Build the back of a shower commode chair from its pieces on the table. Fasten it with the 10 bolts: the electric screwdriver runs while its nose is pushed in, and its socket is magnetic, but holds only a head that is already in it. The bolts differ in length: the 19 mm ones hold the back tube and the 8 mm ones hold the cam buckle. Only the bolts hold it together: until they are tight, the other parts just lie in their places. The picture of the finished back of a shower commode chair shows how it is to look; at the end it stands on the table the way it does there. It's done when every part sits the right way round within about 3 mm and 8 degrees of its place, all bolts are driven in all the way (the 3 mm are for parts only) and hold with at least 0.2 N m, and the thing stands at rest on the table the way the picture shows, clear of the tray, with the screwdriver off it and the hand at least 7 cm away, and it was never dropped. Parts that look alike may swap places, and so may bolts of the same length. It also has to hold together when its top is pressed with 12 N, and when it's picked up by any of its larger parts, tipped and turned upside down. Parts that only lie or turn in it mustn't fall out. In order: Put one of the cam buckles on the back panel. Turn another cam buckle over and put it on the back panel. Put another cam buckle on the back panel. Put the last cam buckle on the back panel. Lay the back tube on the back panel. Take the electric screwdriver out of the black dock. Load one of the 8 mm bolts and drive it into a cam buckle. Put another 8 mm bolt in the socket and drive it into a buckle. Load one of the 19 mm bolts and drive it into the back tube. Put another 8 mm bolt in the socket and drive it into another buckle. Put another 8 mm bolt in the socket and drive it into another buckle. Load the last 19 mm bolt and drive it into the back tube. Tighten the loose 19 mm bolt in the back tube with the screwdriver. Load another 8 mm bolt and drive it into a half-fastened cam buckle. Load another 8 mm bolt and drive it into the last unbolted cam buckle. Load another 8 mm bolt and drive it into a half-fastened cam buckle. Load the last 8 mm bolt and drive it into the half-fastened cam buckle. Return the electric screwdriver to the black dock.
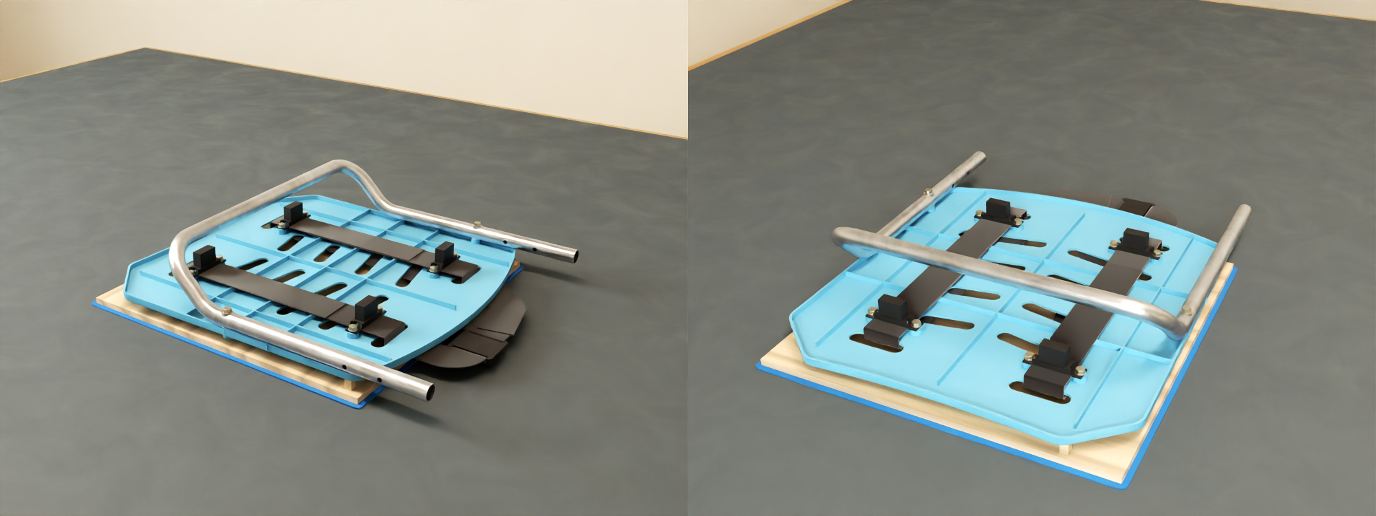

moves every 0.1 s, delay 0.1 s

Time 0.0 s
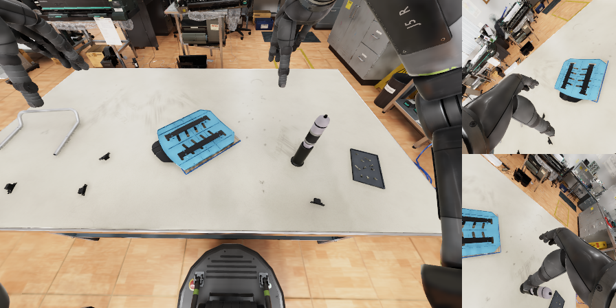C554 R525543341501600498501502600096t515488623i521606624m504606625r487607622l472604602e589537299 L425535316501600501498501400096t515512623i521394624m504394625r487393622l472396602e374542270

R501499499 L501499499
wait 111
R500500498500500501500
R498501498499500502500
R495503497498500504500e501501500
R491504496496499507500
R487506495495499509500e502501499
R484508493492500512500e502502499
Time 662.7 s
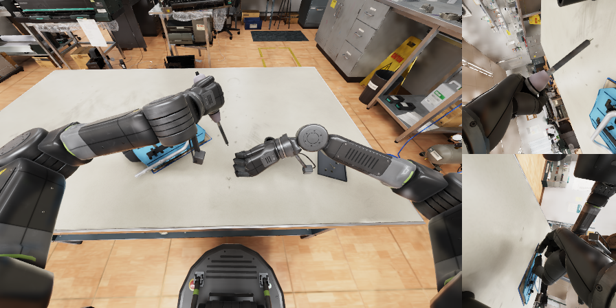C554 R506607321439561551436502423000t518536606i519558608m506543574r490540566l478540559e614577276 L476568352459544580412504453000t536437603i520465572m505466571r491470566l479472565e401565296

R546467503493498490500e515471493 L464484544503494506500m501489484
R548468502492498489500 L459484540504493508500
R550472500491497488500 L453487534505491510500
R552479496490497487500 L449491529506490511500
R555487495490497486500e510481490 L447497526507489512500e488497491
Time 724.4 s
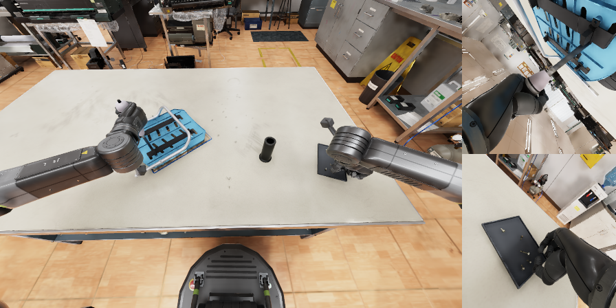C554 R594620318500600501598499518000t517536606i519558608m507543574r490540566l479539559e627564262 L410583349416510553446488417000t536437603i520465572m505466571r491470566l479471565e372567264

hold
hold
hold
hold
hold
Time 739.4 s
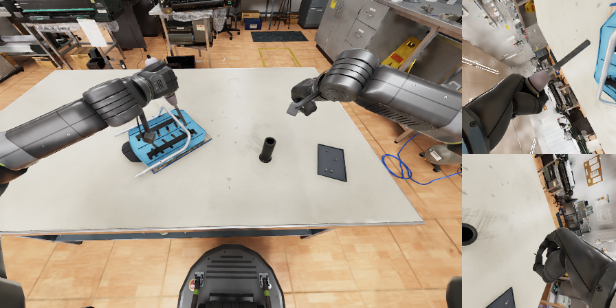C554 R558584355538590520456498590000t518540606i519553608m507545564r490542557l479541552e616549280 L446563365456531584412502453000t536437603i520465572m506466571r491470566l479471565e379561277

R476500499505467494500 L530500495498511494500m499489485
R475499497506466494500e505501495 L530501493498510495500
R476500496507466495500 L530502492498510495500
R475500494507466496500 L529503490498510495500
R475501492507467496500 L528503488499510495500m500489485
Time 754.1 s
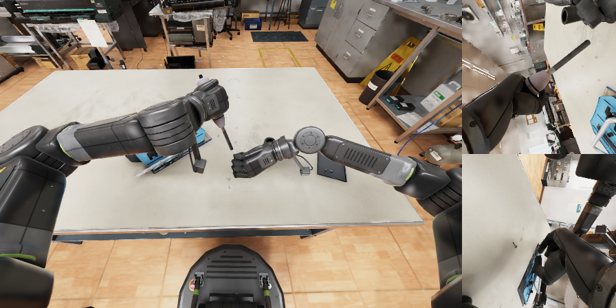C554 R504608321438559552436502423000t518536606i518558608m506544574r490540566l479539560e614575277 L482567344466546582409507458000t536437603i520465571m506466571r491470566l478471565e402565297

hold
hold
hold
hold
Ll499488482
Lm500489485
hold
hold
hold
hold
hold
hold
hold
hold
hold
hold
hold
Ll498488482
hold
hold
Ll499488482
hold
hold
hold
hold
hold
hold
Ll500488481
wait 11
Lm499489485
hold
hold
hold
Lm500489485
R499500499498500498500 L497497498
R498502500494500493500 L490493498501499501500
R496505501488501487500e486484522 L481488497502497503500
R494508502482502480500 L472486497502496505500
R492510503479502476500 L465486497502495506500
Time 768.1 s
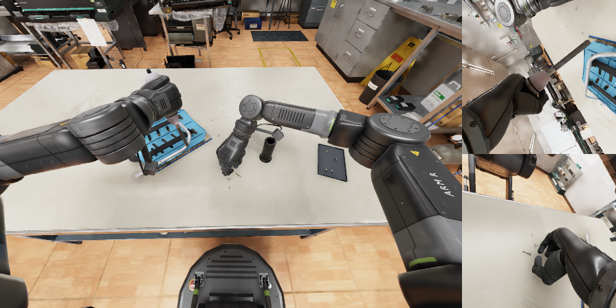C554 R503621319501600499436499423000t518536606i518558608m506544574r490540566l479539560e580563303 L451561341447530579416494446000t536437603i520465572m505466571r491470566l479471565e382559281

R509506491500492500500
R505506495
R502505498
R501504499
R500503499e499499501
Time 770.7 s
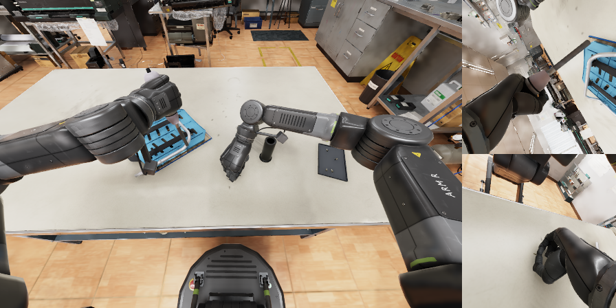C554 R505623316501600499443499418000t518539606i520553607m506544571r490540563l479539557e581563302 L451561341447530579416494446000t536437603i520465572m505466571r491470566l479471565e382559281

R501499499m500500497l501501498 Lr499486489
Rm500500497r500501497l500500498
Rm500500497l500500498
Rm500500497r500501498l500501498
Rm500501498
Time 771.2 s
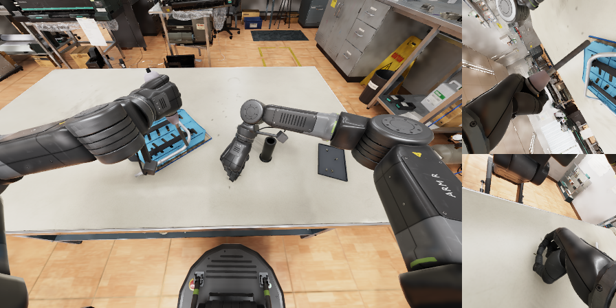C554 R505623316501600499443499418000t518540606i520553607m506544566r490541559l479540554e581563302 L451561341447530579416494446000t536437603i520465572m505466571r491470566l479471565e382559281

Rr500501499
Rr500501499
hold
hold
hold
Lr498486489
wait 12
R501497499501500501500 L503498503500502499500
R501495499502500502500 L506497512500504497500
R502491499505500505500 L511497522499507495500
R502488499508501510500 L517496529498510494500
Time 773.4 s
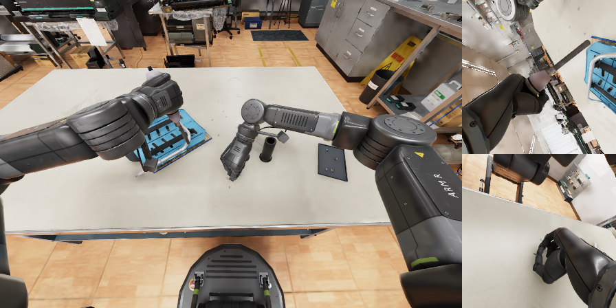C554 R505622316499600500443500418000t518540606i520553607m506545565r490542558l479541553e582562302 L452561344450531581414496448000t536437603i520465572m505466571r491470566l479471565e382559280

R503486499512501515500 L524498529498514492500
R503485499514502519500 L532500524499516490500e505504504
R503486499516502520500 L537504515499518489500r498486490
R503487500516502521500 L541508507499518489500
R503488500517502521500e534510476 L541513498498518490500
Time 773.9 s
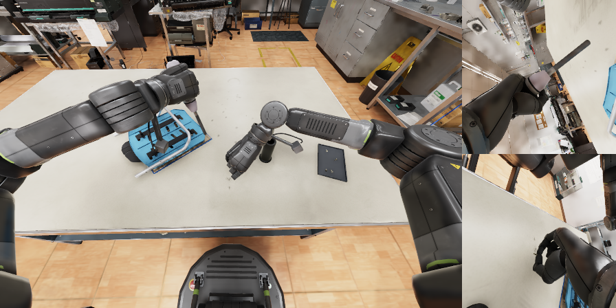C554 R505616318471593524440502420000t518540606i520553607m506545565r490542558l479541553e598564294 L468563356477539589404509472000t536437603i520465572m505466571r491470566l479471565e385563283

R502488501517502522500t501503499 L541515490498516490500
R502488501517502522500 L539516482499514492500
R502490500516502521500 L535515476499512493500
R501491500515502519500 L529516476499509495500
R501493500512501515500 L523516479499507496500
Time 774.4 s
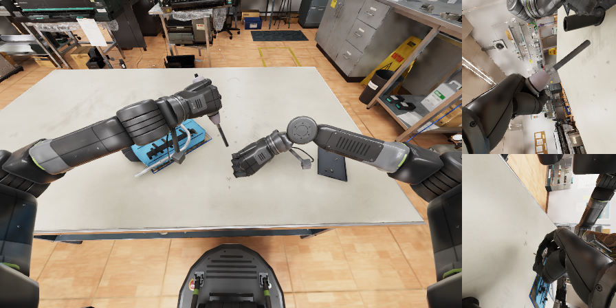C554 R504610320446571545437502422000t518540606i520553607m506545565r490542558l479541553e610570283 L484570350500541591402520491000t536437603i520465572m505466571r491470566l479471565e388569284

R500494500508501511500 L517516485499504497500
R500497500 L511514490r498487489
L505510494
R500499499501500500500
hold
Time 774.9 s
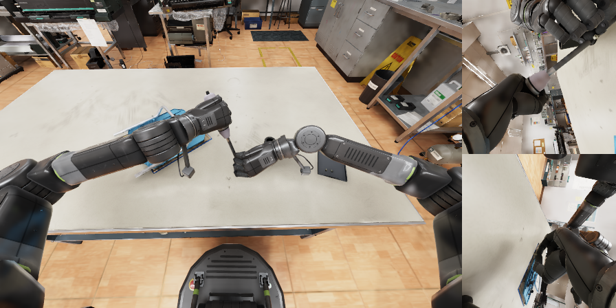C554 R504608320439559552436502423000t518540606i520553607m506545565r490542558l479541553e614574277 L491577345506542591403523496000t536437603i520465572m505466571r491470566l479471565e391577284

R500499499
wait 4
Lm501489485
Lr499486489
hold
hold
hold
Lm500489485
hold
hold
L501499499m499489485
L502501498500501500500
L502502497
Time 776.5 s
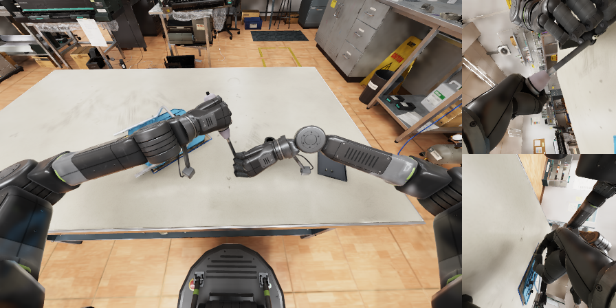C554 R504608320439559553436502423000t518540606i520553607m506545565r490542558l479541553e614574277 L491578345506541591403523496000t536437603i520465572m505466571r491470566l479471565e391577284

R500498499 L502502497
L501502497
L501502497
L501502497
hold
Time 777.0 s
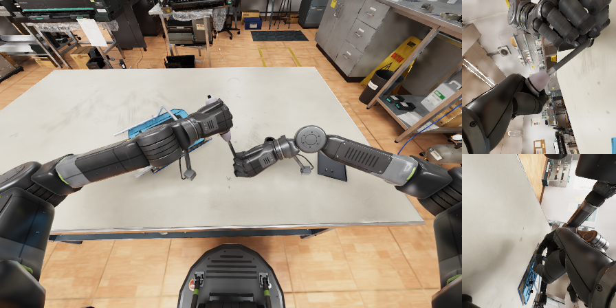C554 R504608320439559553436502423000t518540606i520553607m506545565r490542558l479541553e614574277 L492579344507541591403523497000t536437603i520465572m505466571r491470566l479471565e391579284

Ri500497499 L501500499
hold
Rt500503498
hold
hold
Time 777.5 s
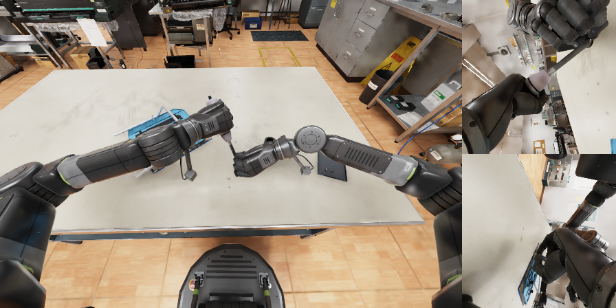C554 R504608320439559553436502423000t519540606i519552608m506545565r490542558l479541553e614574277 L492580344507541591403523497000t536437603i520465572m505466571r491470566l479471565e392579284

Lm500489485
hold
Lr498487489
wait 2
Rt499503498
hold
Rt500506496i501494496
Rt501513492i502488492m500500501r500500501
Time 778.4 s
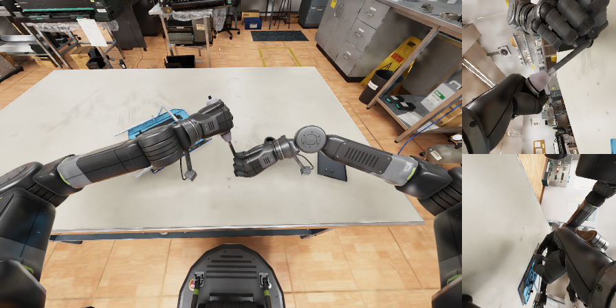C554 R504608320439559553436502423000t518540606i519552608m506545565r490542558l479541553e614574277 L492580344507541591403523497000t536437603i520465571m505466571r491470565l479471565e392579284

Rt503520486i504482486r500501500 L500500499
Rt503520485m500500499r500501499l500500499 L501504501497500499500
Rt503521485i504481485m500500498l500501499 L501508503495501499500
Rr500500498l500501499 L502511503494502498500
L502511502495502498500
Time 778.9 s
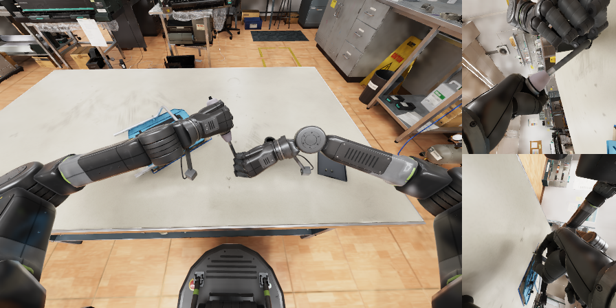C554 R504608320439559552436502423000t519540606i519552608m507545564r490543557l478541552e614574277 L492582345508545589403524497000t536437603i520465571m505466571r491470565l479471565e392579284

Rm500500499 L502509499
L503507497e501501500
R499496500 Li501490484
Rt500520485 L502503497
Rt500519486i504481486 Lm501489485
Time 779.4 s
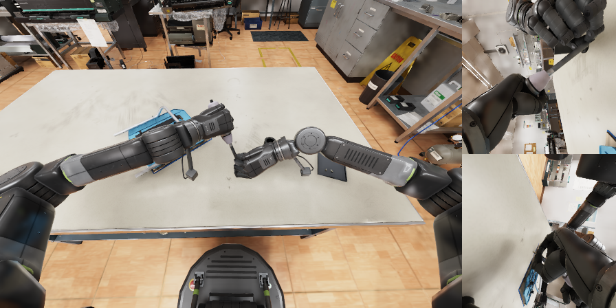C554 R504609320439559552436502423000t520541606i519552608m507545563r490543556l478542551e614575277 L493585346510549587403526497000t536437603i519465571m505466571r491470565l479471565e391579284

Rt500518487i504482487
hold
Rm500500501 L501501497
Rt500516488i503484488r500500501 Lm500489485r499486489
hold
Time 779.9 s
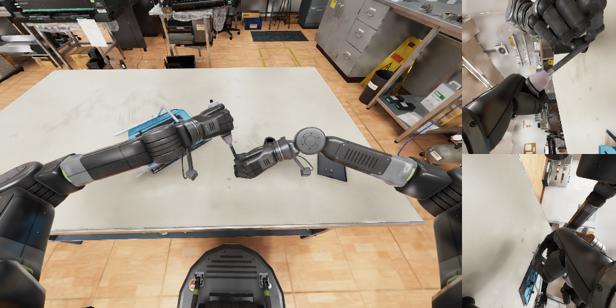C554 R504609320439559552436502423000t519541607i519552608m507545563r490543556l478542551e614575277 L493585346510549587403526497000t536437603i519465572m506466571r491470565l479471565e391579284

R499496501t500512492i503488492
Rt500504498i501496498 L500497499
Rt500499500i500501500r500500499 L498493500
Rt500499500 L497489500
Rt500498500i500502500 L497488499502499501500i502490483l500487482
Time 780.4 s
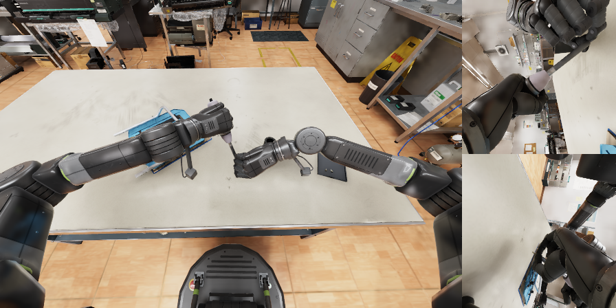C554 R504608320439559553436502423000t519541607i519553608m507545564r490542556l478542551e614575277 L492584346510548587403525497000t536437603i519465572m506466571r491470565l479471565e391578284

Rt500497500i500503500 L497486498503498502500
Rt500495500i499506500m500500501r500499501l500499501 L496486498503497502500
Rt499497500m500499505r500499504l500500503 L494485498501495503500
Ri499503500m500500506l500498505 L492485500499492504500m499489485l499488482
Rt499500500m500500506r500499507l500499503 L491483499498487506500
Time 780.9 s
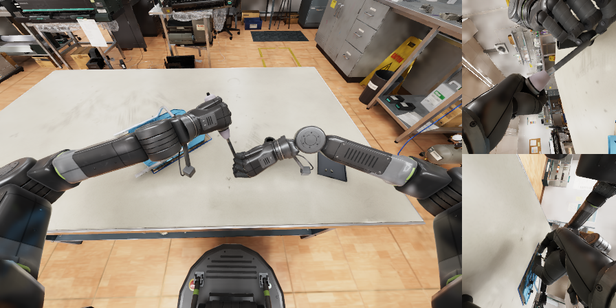C554 R504608321439559553436502423000t519536607i519559608m507544567r490541559l478541553e614574277 L490579346504545589403522493000t536437603i520465572m506466571r491470565l479471565e391576285

Rt499500500i500499500m500500505l501498504 L489482498497484507500
Rm500500502r500499504 L488481496497482507500r498486489
Rm500500502l501499503 L488480496497482507500
Rr500500501 L490481494498484506500
Rm500500502 L492484493499486506500
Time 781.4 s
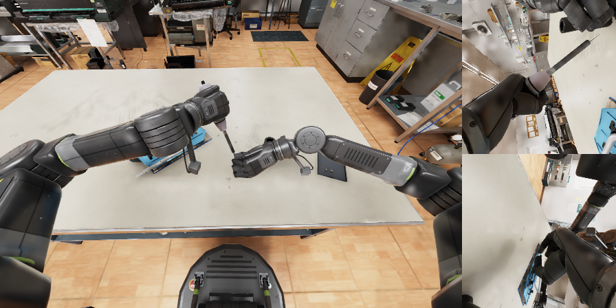C554 R504608320439559553436502423000t518536607i518558608m507544573r490540565l479539559e614574277 L484571345476547585406511468000t536437603i520465572m505466571r491470565l479471565e398570292

L495490494499491504500m500489485
hold
Ll499488482
hold
hold
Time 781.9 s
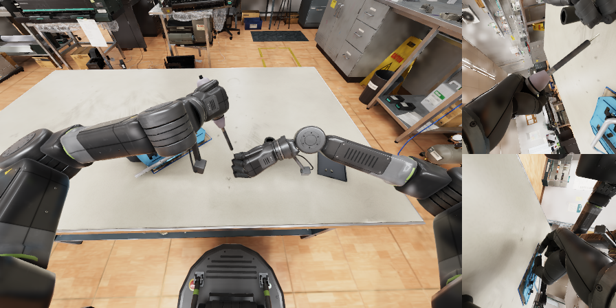C554 R504608320439559553436502423000t518536607i518558608m507544574r490540566l479539559e614574277 L482568344466546582409507458000t536437603i520465572m505466571r491470565l479471565e403567296

L500498499
L500498499500500499500
hold
Lr498486490
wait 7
Lr498487489
hold
hold
hold
hold
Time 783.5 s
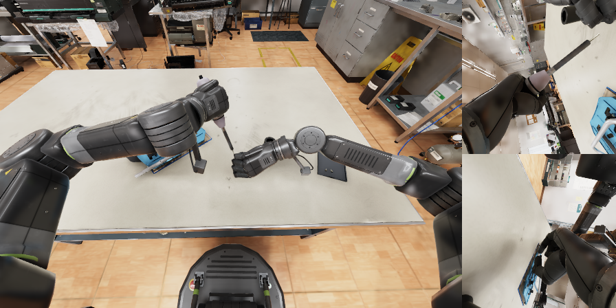C554 R504608320439559553436502423000t518536607i518558608m507544574r490540566l479539559e614574277 L482568344466546582409507458000t536437603i520465572m505466571r491470565l479471565e403567296

hold
hold
Lm501489485l498488482
Lr499486489
hold
Lm500489485
Ll499488482
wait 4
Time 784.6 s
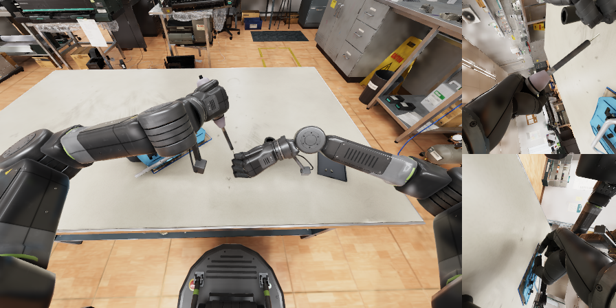C554 R504608320439559553436502423000t518536607i518558608m507544574r490540566l479539559e614574277 L482568344466546582409507458000t536437603i520465571m506466571r491470565l478472565e403567296

hold
Ll500488482
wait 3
Lm499489485
hold
hold
Ll499488482
Lm500489485
hold
hold
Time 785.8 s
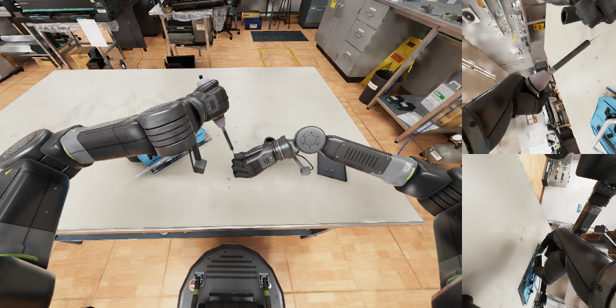C554 R504608320439559553436502423000t518536607i518558608m507544574r490540566l479539559e614574277 L482568344466546582409507458000t536437603i520465572m505466571r491470565l479471565e403567296

hold
hold
hold
hold
Lr498487489
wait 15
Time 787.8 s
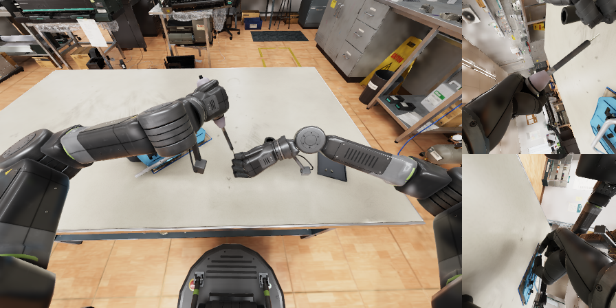C554 R504608320439559553436502423000t518536607i518558608m507544574r490540566l479539559e614574277 L482568344466546582409507458000t536437603i520465571m505466571r491470565l479471565e403567296

hold
hold
Lm501489485
Lr498486490
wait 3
Lm500489485
hold
hold
Lr499487489
